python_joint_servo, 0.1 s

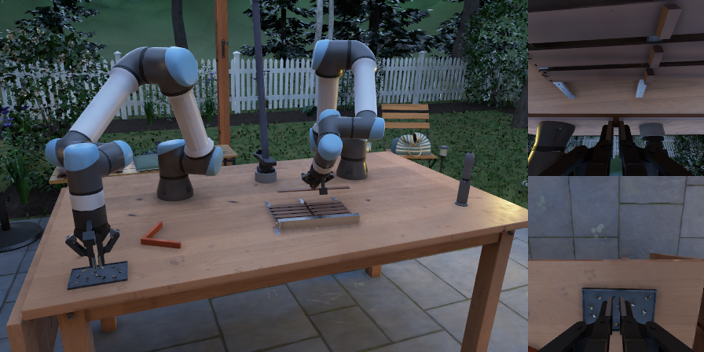R joints -36 30 93 123 90 -36, 659 -685 80, 1 0 -100, 0 -100 0, 8. L joints 27 22 104 83 80 12, 326 89 87, -68 15 -72, -20 -98 -2, 7. Camera 1639 -570 612, -90 31 -32, 32 95 1
right.servo_j([-0.626, 0.516, 1.629, 2.148, 1.573, -0.628])
right.gripper.move(0.008)
left.servo_j([0.466, 0.382, 1.816, 1.448, 1.393, 0.206])
left.gripper.move(0.007)

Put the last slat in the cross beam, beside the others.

right.servo_j([-0.627, 0.516, 1.629, 2.148, 1.572, -0.629])
right.gripper.move(0.009)
left.servo_j([0.486, 0.479, 1.723, 1.382, 1.315, 0.230])
left.gripper.move(0.000)
